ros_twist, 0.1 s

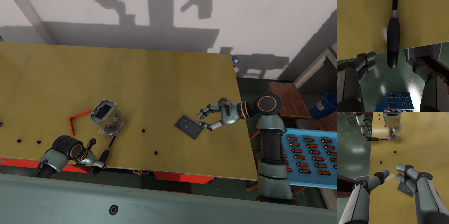R 439 -102 261, 6 77 -64, 100 -8 0, 14, tips 0 -16 146, 12 15 146, -12 15 146. L 264 371 57, 0 0 -100, -22 -98 1, 72, tips 0 44 146, 12 -44 146, -12 -46 146. Base. Camera 121 7 799, 54 5 -84, 10 -100 0

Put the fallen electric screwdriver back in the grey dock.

right_twist: {linear: {x: 0.000, y: 0.000, z: 0.000}, angular: {x: 0.00, y: 0.00, z: 0.00}}
right_gripper: {position: 0.014}
right_thumb: {thumb_x: 0.000, thumb_y: 0.000, thumb_z: 0.000}
right_index: {index_x: 0.000, index_y: 0.000, index_z: 0.000}
right_middle: {middle_x: 0.000, middle_y: 0.000, middle_z: 0.000}
left_twist: {linear: {x: 0.000, y: 0.002, z: -0.057}, angular: {x: 0.00, y: 0.00, z: 0.00}}
left_gripper: {position: 0.065}
left_thumb: {thumb_x: 0.000, thumb_y: 0.018, thumb_z: 0.000}
left_index: {index_x: 0.000, index_y: 0.000, index_z: 0.000}
left_middle: {middle_x: 0.000, middle_y: 0.014, middle_z: 0.000}
cmd_vel: {linear: {x: 0.000, y: 0.000}, angular: {z: 0.00}}
